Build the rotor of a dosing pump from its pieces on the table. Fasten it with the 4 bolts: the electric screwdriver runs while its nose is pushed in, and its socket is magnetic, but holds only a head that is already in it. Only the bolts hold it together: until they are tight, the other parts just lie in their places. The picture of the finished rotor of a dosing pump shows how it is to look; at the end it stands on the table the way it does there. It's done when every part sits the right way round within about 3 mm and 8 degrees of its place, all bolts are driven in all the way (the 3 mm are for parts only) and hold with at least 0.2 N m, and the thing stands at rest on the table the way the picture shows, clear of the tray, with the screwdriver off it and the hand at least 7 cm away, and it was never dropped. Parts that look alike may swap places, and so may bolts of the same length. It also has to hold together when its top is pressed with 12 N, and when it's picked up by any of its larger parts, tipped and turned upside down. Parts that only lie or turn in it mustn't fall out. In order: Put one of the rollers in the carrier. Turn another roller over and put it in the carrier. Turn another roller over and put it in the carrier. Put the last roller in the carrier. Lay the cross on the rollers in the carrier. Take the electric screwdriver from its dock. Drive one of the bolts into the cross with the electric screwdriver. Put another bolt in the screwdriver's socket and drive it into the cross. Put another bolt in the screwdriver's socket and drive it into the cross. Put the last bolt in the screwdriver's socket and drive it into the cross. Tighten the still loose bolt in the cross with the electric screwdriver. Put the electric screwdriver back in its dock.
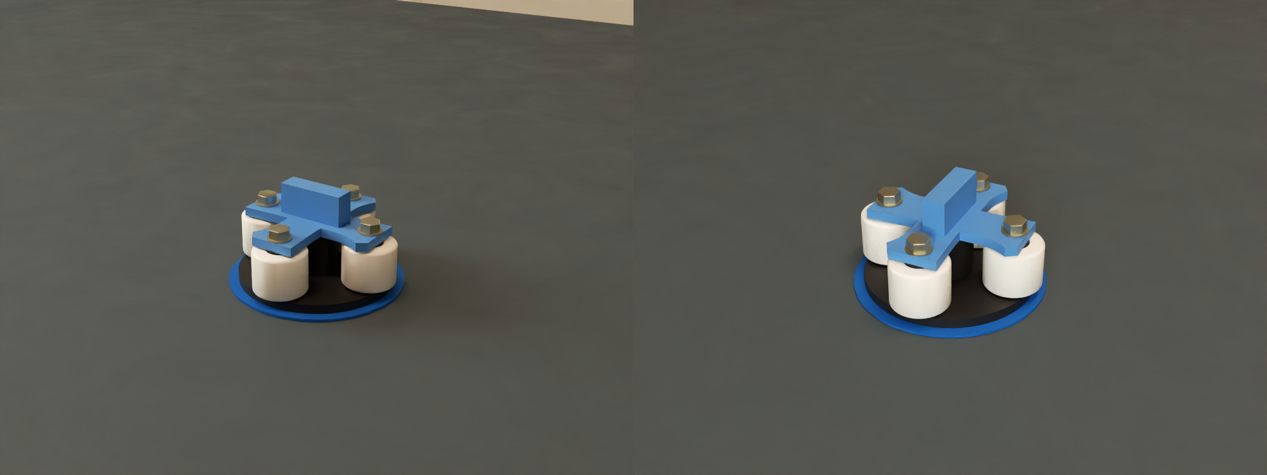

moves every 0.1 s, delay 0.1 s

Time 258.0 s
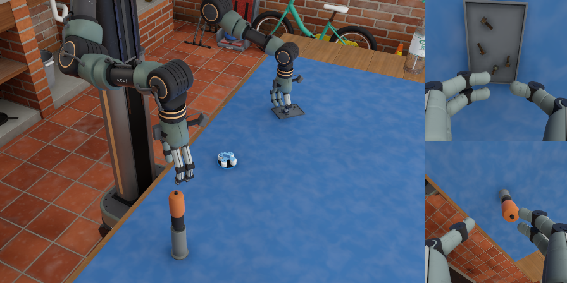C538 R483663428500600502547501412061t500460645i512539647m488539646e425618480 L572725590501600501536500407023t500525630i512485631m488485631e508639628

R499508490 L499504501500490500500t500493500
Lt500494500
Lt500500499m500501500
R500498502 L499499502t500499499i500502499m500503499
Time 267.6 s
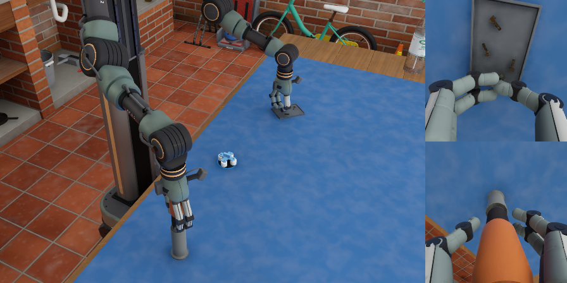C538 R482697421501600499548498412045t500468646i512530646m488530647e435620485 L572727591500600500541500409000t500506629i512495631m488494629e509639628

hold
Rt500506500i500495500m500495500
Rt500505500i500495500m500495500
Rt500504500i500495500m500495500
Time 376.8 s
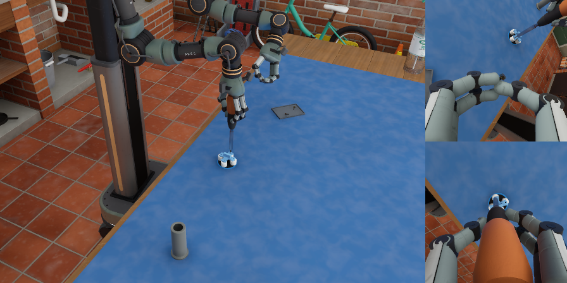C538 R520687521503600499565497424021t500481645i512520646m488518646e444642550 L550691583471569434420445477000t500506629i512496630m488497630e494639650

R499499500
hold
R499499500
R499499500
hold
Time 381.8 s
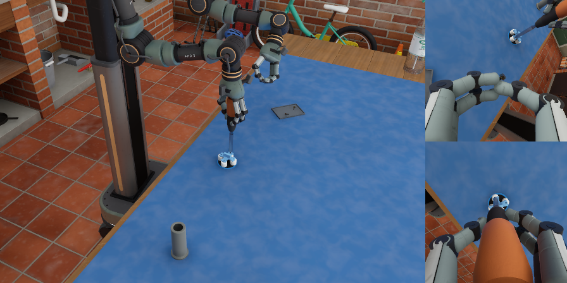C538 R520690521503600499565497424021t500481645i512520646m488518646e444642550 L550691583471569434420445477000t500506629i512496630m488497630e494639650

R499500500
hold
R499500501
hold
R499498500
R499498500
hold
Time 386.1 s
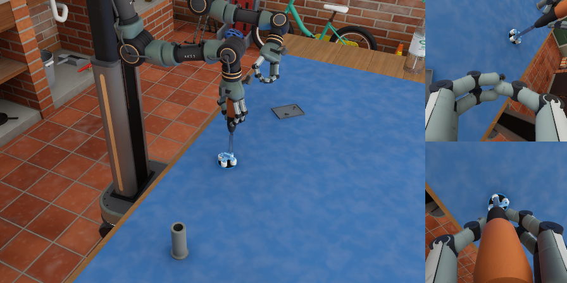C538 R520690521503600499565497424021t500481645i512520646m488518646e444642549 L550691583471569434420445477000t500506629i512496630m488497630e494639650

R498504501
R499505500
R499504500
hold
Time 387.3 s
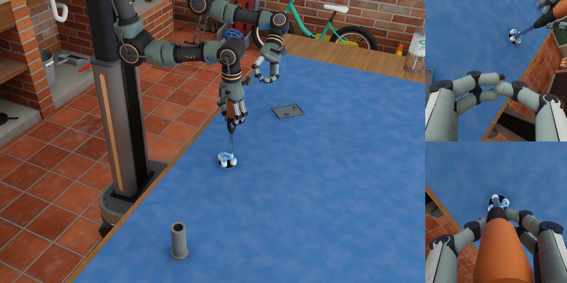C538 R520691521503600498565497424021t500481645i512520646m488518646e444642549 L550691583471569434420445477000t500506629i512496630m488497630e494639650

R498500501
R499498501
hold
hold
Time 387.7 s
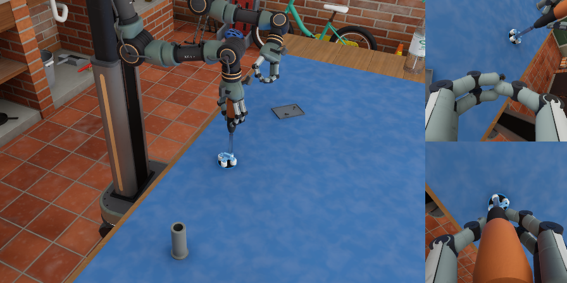C538 R520691521503600498565497424021t500481645i512520646m488518646e444642550 L550691583471569434420445477000t500506629i512496630m488497630e494639650

hold
hold
hold
hold
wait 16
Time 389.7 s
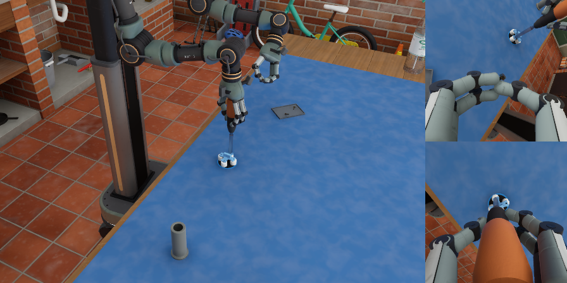C538 R520691521503600498565497424021t500481645i512520646m488518646e444642550 L550691583471569434420445477000t500506629i512496630m488497630e494639650

hold
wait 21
R498500498502500499500
R496499491507500497500
R495500485512500496500
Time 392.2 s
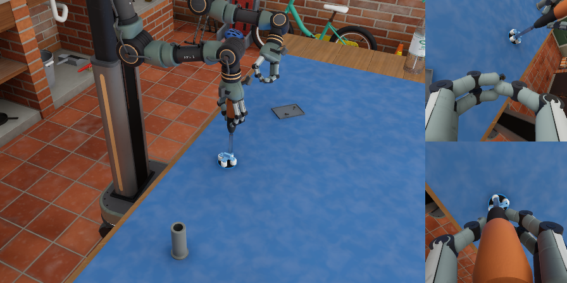C538 R520691520504600501565498424021t500481645i512520646m488518646e443642549 L550691584471569434420445477000t500506629i512496630m488497630e494639650

R494500482514499495500
R492501482515500494500
R491503482516500494500
R491504483515500494500
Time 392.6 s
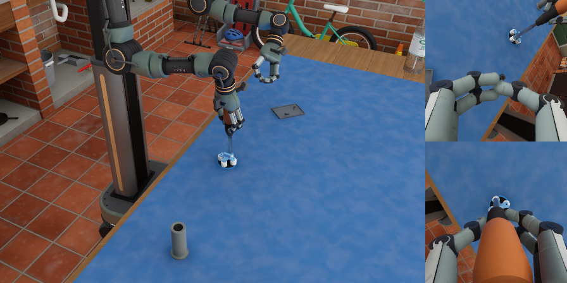C538 R517691514511597521565508425021t500481645i512520646m488518646e437641531 L550691583471569434420445477000t500506629i512496630m488497630e494639650

R492505483514500495500
R493504486512500496500
R496500492
R497495497502500499500
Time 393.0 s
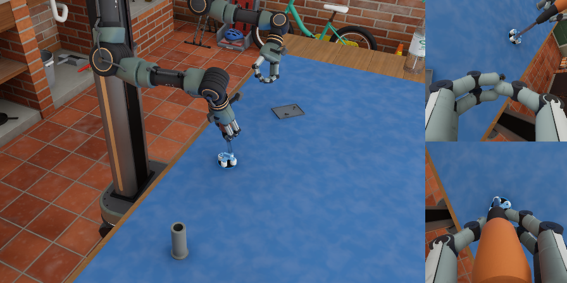C538 R515693508517591538566518427021t500481645i512520646m488518646e431636517 L550691583471569434420445477000t500506629i512496630m488497630e494639650

R499490499
R499485499501500499500
R498482498503500498500
R500478500506500498500
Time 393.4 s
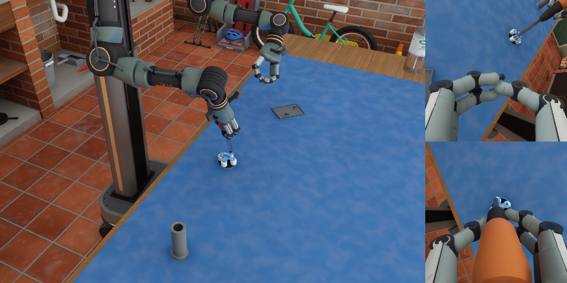C538 R514689507518590539566518427021t500481645i512520646m488518646e430635514 L550691583471569434420445477000t500506629i512496630m488497630e494639650

R506472510508500497500
R514466523509500497500
R519467535507500497500
R521471541506500498500
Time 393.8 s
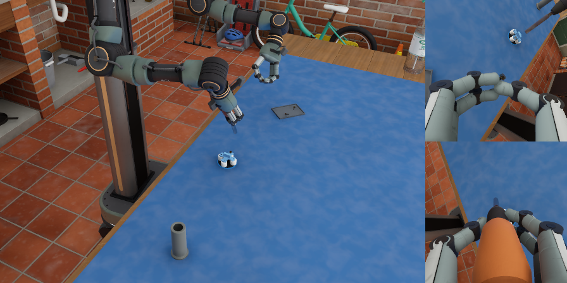C538 R518678512522584549567524429021t500481645i512520646m488518646e430633511 L550691583471569434420445477000t500506629i512496630m488497630e494639650

R522472543505500498500
R522473542505500498500i500480492
R521474542505500498500
R521474543506500498500
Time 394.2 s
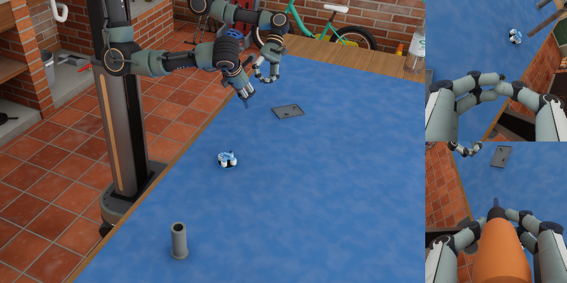C538 R528667530524580555567527431021t500481645i512520646m488518646e439637521 L550691583471569434420445477000t500506629i512496630m488497630e494639650

R520473543506500498500
R518474540505500498500
R516477534504500498500
R512484525503500498500
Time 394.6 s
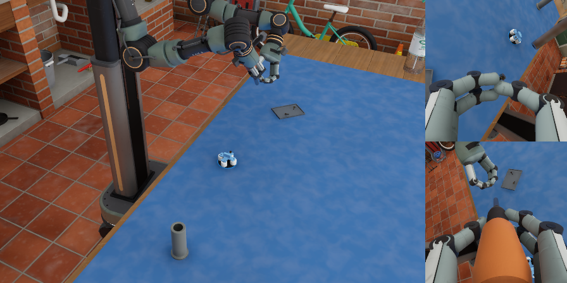C538 R536657547526575561568531434021t500481645i512520646m488518646e449640535 L550691583471569434420445477000t500506629i512496630m488497630e494639650

R506492512
R501496503
hold
hold
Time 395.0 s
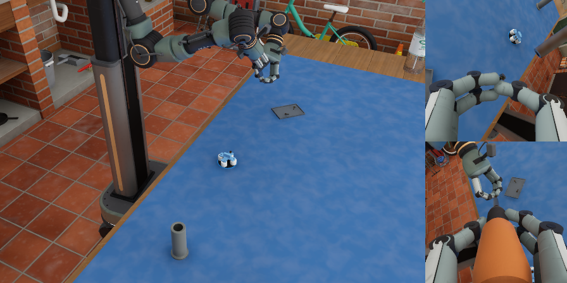C538 R539654552527573563569531434021t500481645i512520646m488518646e453639541 L550691583471569434420445477000t500506629i512496630m488497630e494639650

hold
hold
hold
hold
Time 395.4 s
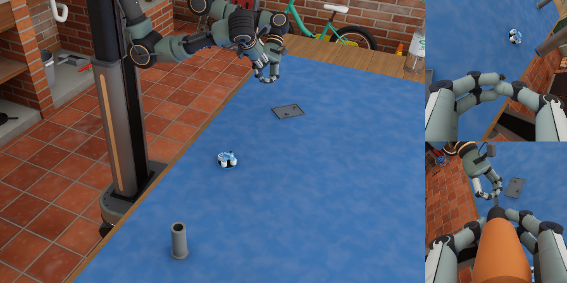C538 R539654552527573563569531434021t500481645i512520646m488518646e453639541 L550691583471569434420445477000t500506629i512496630m488497630e494639650

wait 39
R499499501500500501500
R500501504501503503500 L499499501502500499500
R502504507502508507500 L499498501504500499500
R503509510504512510500
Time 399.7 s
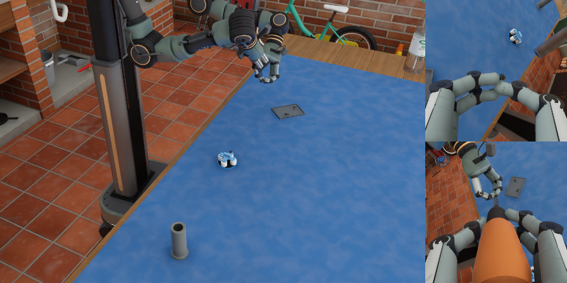C538 R539655552527573563567533433021t500481645i512520646m488518646e454639541 L550691583472570434419446477000t500506629i512496630m488497630e494639649

R503513512505515512500
R503512511504514512500
R502508509503510509500
R500504505502506505500
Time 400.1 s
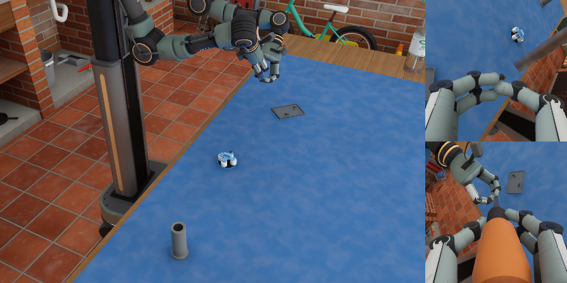C538 R541660556526574562547546425021t500481645i512520646m488518646e454640547 L550691584472572436419446475000t500506629i512496630m488497630e493639649

L499498500
hold
hold
R499498500 L499499501
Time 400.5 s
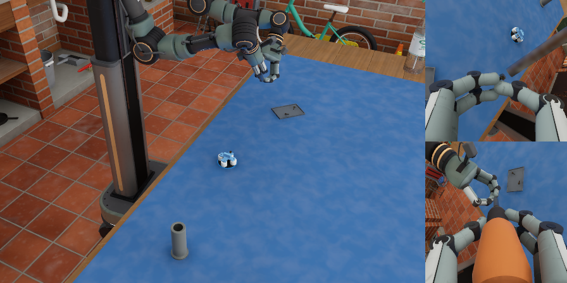C538 R541661558526574562541550423021t500481645i512520646m488518646e454640548 L550691584472572436419446475000t500506629i512496630m488497630e493639649

hold
Rt500523489
hold
hold
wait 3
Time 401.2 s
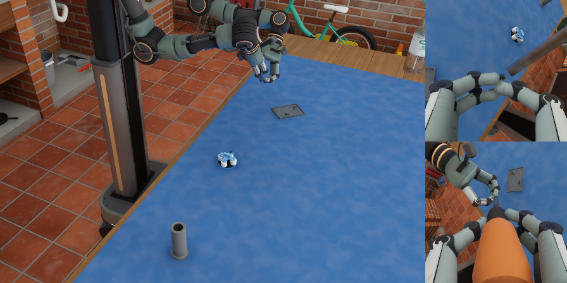C538 R541661558526574562541550423021t500481645i512520646m488518646e454640548 L550691584472572436419446475000t500506629i512496630m488497630e493639649

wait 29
L498499500
L498498499
L498498498
L498498497
L498498498
L499498499
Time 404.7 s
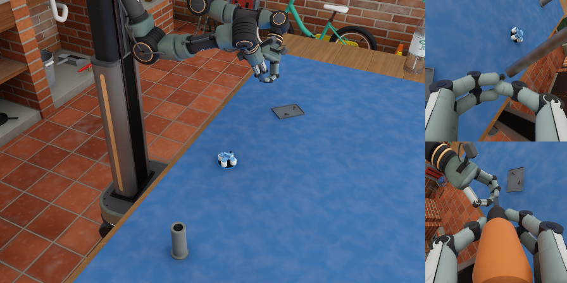C538 R541661558526574562541550423021t500481645i512520646m488518646e454640548 L550691583472572436419446475000t500506629i512496630m488497630e493639648

L499498500
L499497500
hold
L498498500
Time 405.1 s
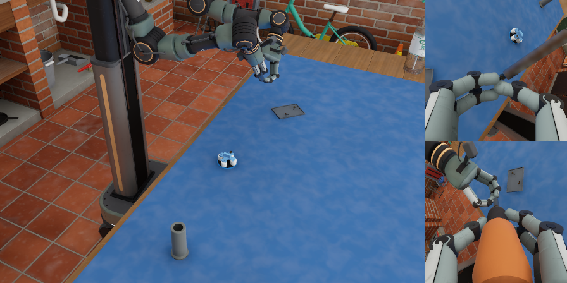C538 R541661558526574562541550423021t500481645i512520646m488518646e454640548 L550690582472572436419446475000t500506629i512496630m488497630e493639648

L498498500
hold
L499498500
L498498499
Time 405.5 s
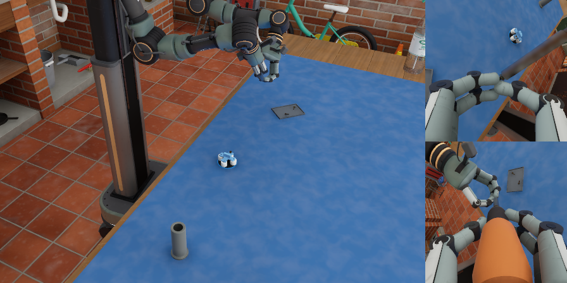C538 R541661558526574562541550423021t500481645i512520646m488518646e454640548 L550690582472572436419446475000t500506629i512496630m488497630e493639648

hold
hold
L499499501
hold
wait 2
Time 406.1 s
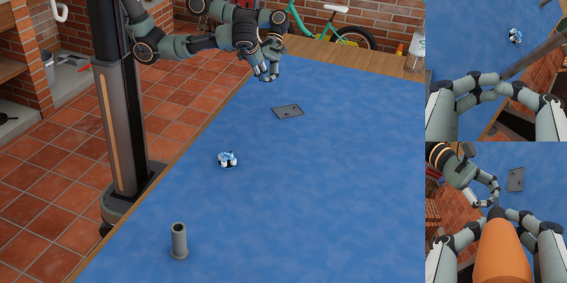C538 R541661558526574562541550423021t500481645i512520646m488518646e454640548 L550689582472572436419446475000t500506629i512496630m488497630e493639647

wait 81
Rm500482492 Li500503498m500501500
Li500501499
Lt500501500i500499500m500499500
Lt500502500i500498500m500498500
Lt500504500i500496500m500496500
Lt500505500i500495500m500495500
L499499500t500506500i500493500m500493500
Lm500494500
hold
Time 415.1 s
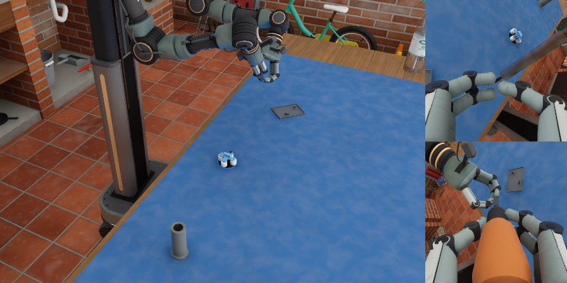C538 R541661558526574562541550423021t500481645i512520646m488518646e454640548 L550690582472572436419446475004t500512629i512490630m488491630e493639647

Lm500497501
R499497500 Li500499500
R497492495
R494487488498499500500
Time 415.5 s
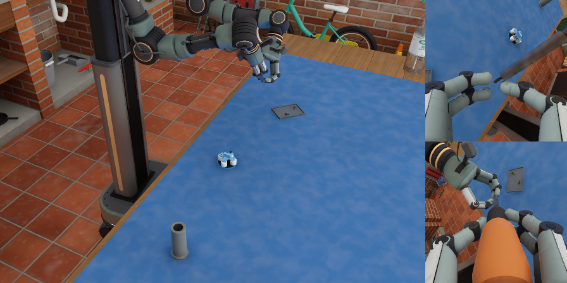C538 R541661558526574562541550423021t500481645i512520646m488518646e454640548 L550690582472572436419446475010t500514629i512487630m488487630e493639647

R488491476493497501500m500482493
R482500466488494502500
R477511460483492503500
R474520460480491504500
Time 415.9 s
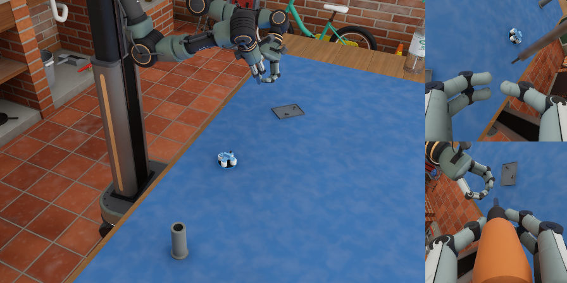C538 R537659548523580556543543421021t500481645i512520646m488518646e453639541 L550690582472572436419446475011t500514629i512487631m488487631e493639647

R473524462478490504500
R473525462478490504500
R473525461478490504500
R474526460478490504500
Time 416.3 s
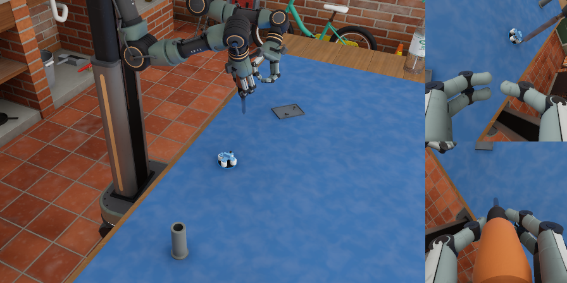C538 R526669531512594532553521418021t500481645i512520646m488518646e448640537 L550690582472572436419446475011t500514629i512487631m488487631e493639647

R475526461479491503500
R477527465481492503500
R484524477487494502500
R492520490493497501500
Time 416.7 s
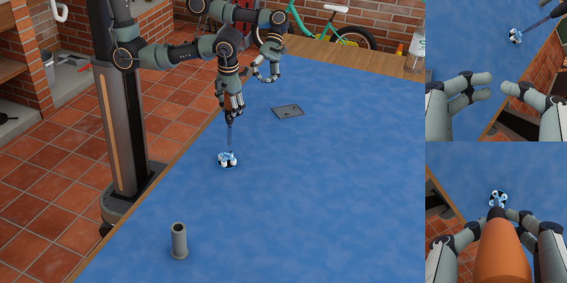C538 R516681514505600505563501422021t500481645i512520646m488518646e440641536 L550690582472572436419446475011t500514629i512487631m488487631e493639647

R497511499
hold
R499498501
hold
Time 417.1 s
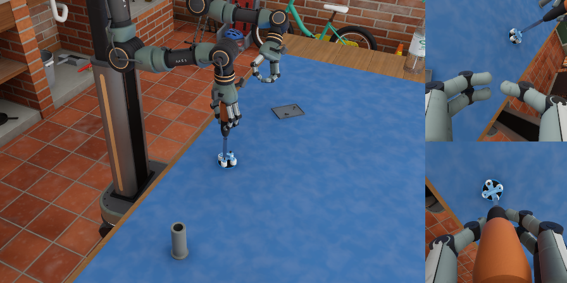C538 R514687511504600499565497424021t500481645i512520646m488518646e438642538 L550690582472572436419446475011t500514629i512487631m488487631e493639647

hold
hold
hold
hold
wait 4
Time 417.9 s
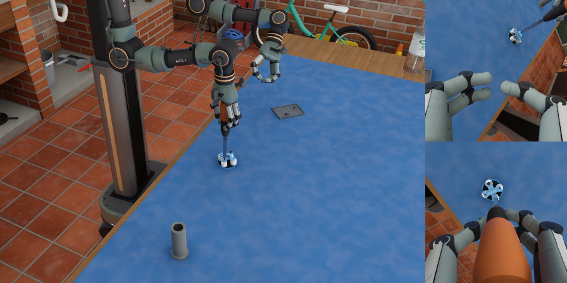C538 R514687511504600499565497424021t500481645i512520646m488518646e438642538 L550690582472572436419446475011t500514629i512487631m488487631e493639647

hold
hold
hold
hold
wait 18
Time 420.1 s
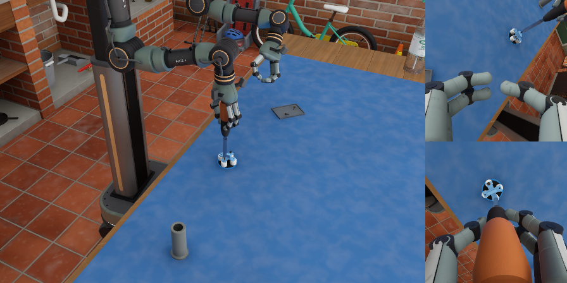C538 R514687511504600499565497424021t500481645i512520646m488518646e438642538 L550690582472572436419446475011t500514629i512487631m488487631e493639647

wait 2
R498498500
hold
R498499500
hold
R499499501
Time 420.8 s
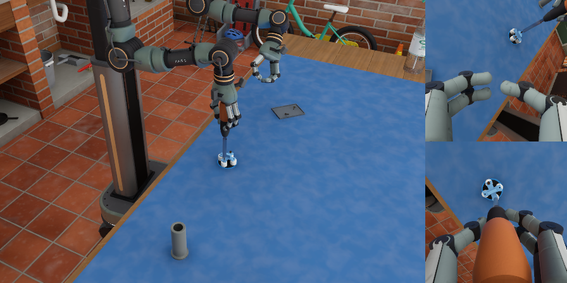C538 R514687511504600499565497424021t500481645i512520646m488518646e437642537 L550690582472572436419446475011t500514629i512487631m488487631e493639647

R499499501
hold
hold
hold
